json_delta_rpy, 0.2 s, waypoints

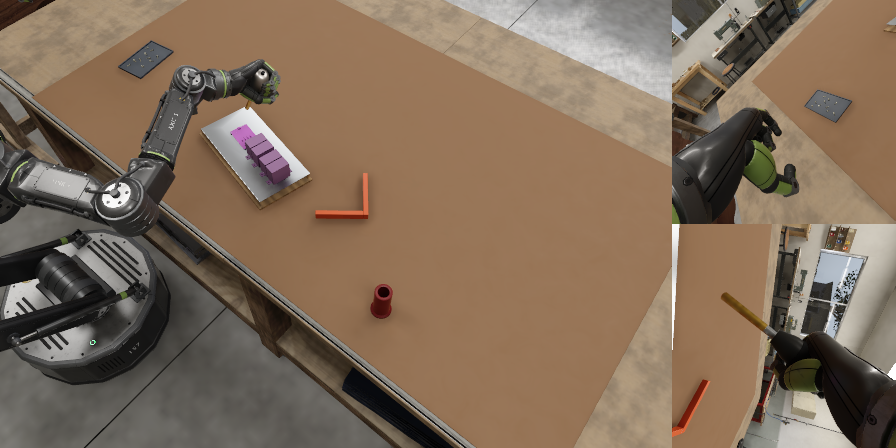R 580 -498 1004, 40 -77 -50, 91 41 9, 0, tips 36 64 103, 20 35 72, 5 36 73, -9 30 68, -20 29 66. L 469 318 973, -1 -9 -100, -96 29 -2, 32, tips 16 -15 109, 15 -79 112, 6 -43 74, -10 -40 66, -21 -39 59. Base. Camera -36 -1171 1863, 42 35 -84, 64 -77 0

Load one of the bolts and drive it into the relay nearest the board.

{"right": {"position": {"x": 14.6, "y": 60.0, "z": -7.8}, "rotation": {"roll": 16.8, "pitch": -0.1, "yaw": 0.5}, "thumb": {"thumb_x": -2.0, "thumb_y": 10.0, "thumb_z": -6.0}, "index": {"index_x": -0.2, "index_y": 8.0, "index_z": -19.0}, "middle": {"middle_x": 0.2, "middle_y": 5.3, "middle_z": -22.8}, "ring": {"ring_x": -1.1, "ring_y": 8.8, "ring_z": -22.4}, "little": {"little_x": -0.2, "little_y": 10.1, "little_z": -20.9}}, "left": {"position": {"x": 39.1, "y": -28.2, "z": -33.2}, "rotation": {"roll": -1.1, "pitch": -0.2, "yaw": 2.0}, "grip": 0.09, "thumb": {"thumb_x": 1.3, "thumb_y": -14.8, "thumb_z": -3.2}, "index": {"index_x": 2.5, "index_y": 18.3, "index_z": -3.9}, "middle": {"middle_x": 0.0, "middle_y": 0.4, "middle_z": 0.5}, "ring": {"ring_x": 0.0, "ring_y": -0.4, "ring_z": -0.5}, "little": {"little_x": 0.0, "little_y": 0.0, "little_z": 0.1}}, "base": {"forward": 0.0, "left": 0.4, "turn_left": 0.0}}
